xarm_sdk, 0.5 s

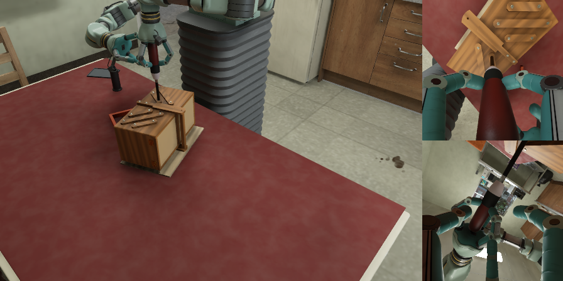R 518 38 329, -10 99 -10, -100 -10 0, 69, tips 0 -43 147, 37 21 146, -36 20 146. L 520 116 320, 4 1 -100, 100 5 4, 26, tips 0 22 131, 18 -10 132, -17 -10 131. Base. Camera 1199 1000 835, -58 -54 -61, -67 74 -1
right.set_servo_cartesian([518.3, 38.4, 329.3, -177.3, 84.4, -81.7])
right.set_gripper_position(413)
right.move_thumb(0.0, -43.3, 146.6)
right.move_index(37.1, 21.4, 146.1)
right.move_middle(-36.3, 19.9, 145.6)
left.set_servo_cartesian([519.8, 115.6, 319.5, 177.9, -0.3, 93.1])
left.set_gripper_position(155)
left.move_thumb(0.0, 22.3, 131.5)
left.move_index(18.3, -9.5, 131.6)
left.move_middle(-17.4, -9.7, 131.4)
base.move(0.0, 0.0, 0.0)

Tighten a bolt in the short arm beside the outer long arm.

right.set_servo_cartesian([517.1, 38.9, 329.5, -177.2, 84.5, -81.5])
right.set_gripper_position(421)
right.move_thumb(0.0, -43.1, 146.6)
right.move_index(36.7, 21.2, 146.1)
right.move_middle(-37.1, 22.0, 147.2)
left.set_servo_cartesian([520.0, 113.6, 320.3, 177.5, -0.3, 115.7])
left.set_gripper_position(67)
left.move_thumb(0.0, 7.4, 120.5)
left.move_index(-0.9, 3.4, 115.6)
left.move_middle(-0.6, -1.5, 119.4)
base.move(0.0, 0.1, 0.0)
